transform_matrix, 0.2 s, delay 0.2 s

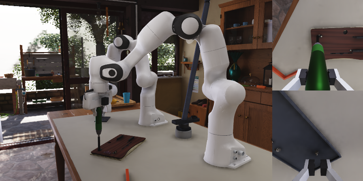R 319 -668 30, 0 0 -100, 33 -94 0, 9. L 548 27 219, 2 -3 -100, -79 -61 0, 33. Camera 863 1145 487, -42 -90 -14, -90 43 -1
right matrix: 0.944 0.331 0.005 0.319 0.331 -0.944 0.000 -0.668 0.004 0.001 -1.000 0.030; gripper: 0.009
left matrix: 0.608 -0.794 0.021 0.548 -0.793 -0.608 -0.035 0.027 0.041 0.004 -0.999 0.219; gripper: 0.033

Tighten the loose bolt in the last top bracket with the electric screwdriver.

right matrix: 0.944 0.331 0.005 0.317 0.331 -0.944 0.000 -0.667 0.004 0.002 -1.000 0.024; gripper: 0.010
left matrix: 0.608 -0.794 0.024 0.548 -0.793 -0.609 -0.035 0.027 0.042 0.002 -0.999 0.219; gripper: 0.000
